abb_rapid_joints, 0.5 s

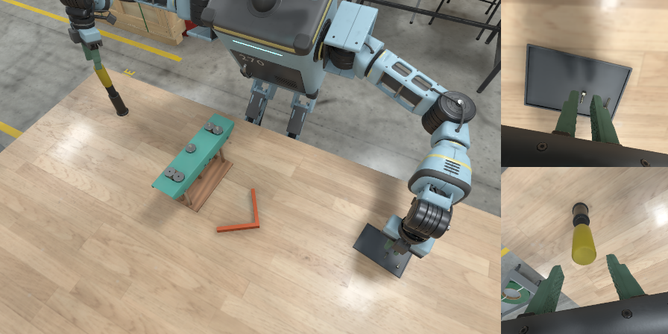R joints 136 93 -81 117 -89 103 -137, 395 -505 249, 21 -7 -98, 34 94 0, 58. L joints 95 75 -70 79 85 -84 -9, 484 584 46, 0 0 -100, 19 98 0, 17. Torso joints 354. Base. Camera 904 369 901, -47 -27 -84, -46 89 -2
T_ROB_R: MoveAbsJ [136.3,93.1,-81.3,116.7,-88.6,102.6,-137.0], vmax, fine, tool0;
T_ROB_R: g_MoveTo 58.0;
T_ROB_L: MoveAbsJ [95.4,75.5,-69.8,78.7,85.0,-84.5,-8.6], vmax, fine, tool0;
T_ROB_L: g_MoveTo 17.2;
Set_torso [353.9];
Set_base [0.0,0.0,0.0];

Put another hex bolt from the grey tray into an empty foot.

T_ROB_L: MoveAbsJ [94.5,75.4,-70.0,78.5,84.9,-83.1,-8.7], vmax, fine, tool0;
Set_base [0.0,0.1,0.0];
